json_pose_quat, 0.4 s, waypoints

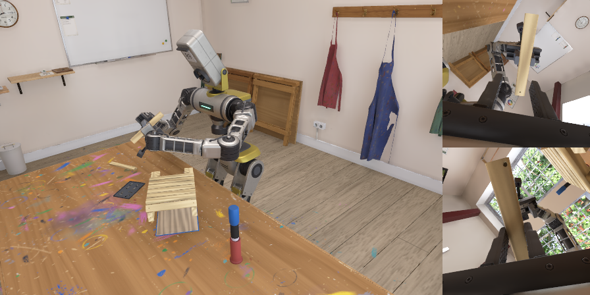R 390 -107 333, 42 90 13, -49 35 -80, 27. L 414 -3 344, -42 -89 -18, 38 -35 85, 46. Base. Camera 992 1244 868, -55 -72 -42, -77 63 -6
{"right": {"position": [0.390, -0.107, 0.333], "rotation": [0.749, -0.567, 0.335, 0.075], "gripper": 0.027}, "left": {"position": [0.414, -0.003, 0.344], "rotation": [0.570, 0.766, 0.031, -0.296], "gripper": 0.046}, "base": [0.000, 0.000, 0.000]}

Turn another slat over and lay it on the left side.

{"right": {"position": [0.394, -0.097, 0.314], "rotation": [0.765, -0.571, 0.296, 0.037], "gripper": 0.000}}
